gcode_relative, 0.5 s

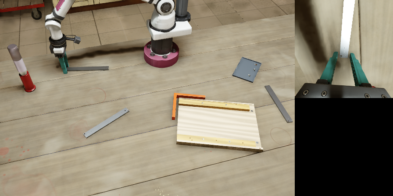R -23 -458 772, 0 0 -100, 98 -22 0, 35. Camera 1045 -352 1668, -65 18 -74, 26 97 0

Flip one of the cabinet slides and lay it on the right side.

G91 G1 X0.0 Y0.0 Z0.0 A0.0 B0.0 C0.0 S22.7
